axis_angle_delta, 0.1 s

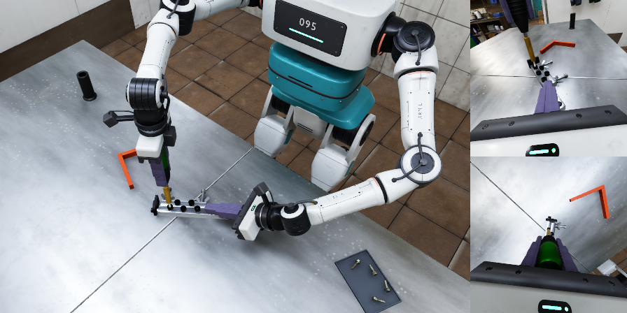R 614 -99 934, 0 1 -100, -85 -53 0, 36. L 555 -4 796, 15 -87 -46, -98 -17 0, 0. Base. Camera 1000 405 1723, -52 -38 -76, -60 80 1

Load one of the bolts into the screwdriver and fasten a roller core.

right position: 0.0 0.0 -0.3; gripper: 0.0
left position: 0.0 0.0 -0.1; rotation: 0.89 0.45 -0.06 0.2
base: 0.0 0.0 0.0
